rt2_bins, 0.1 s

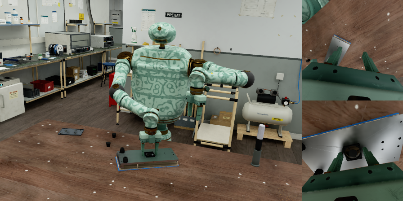R 458 73 812, 0 1 -100, -52 86 0, 62. L 395 282 1038, 0 0 -100, 69 72 0, 63. Base. Camera 1757 454 1515, -92 -27 -29, -30 95 5

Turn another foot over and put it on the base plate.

0 128 128 130 128 128 128 112 128 128 128 128 128 128 110 128 128 128
